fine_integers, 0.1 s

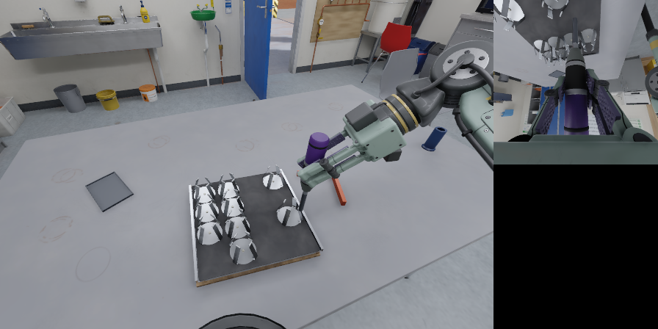R 536 -136 260, 2 72 -69, -100 5 2, 32. Base. Camera 239 -3 540, 74 -3 -67, -4 -100 0
53595,-13649,25973,-16950,17881,7462,3217,0,0,0

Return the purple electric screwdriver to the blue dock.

53611,-13743,26017,-16942,17870,7476,2014,1193,-3759,-2
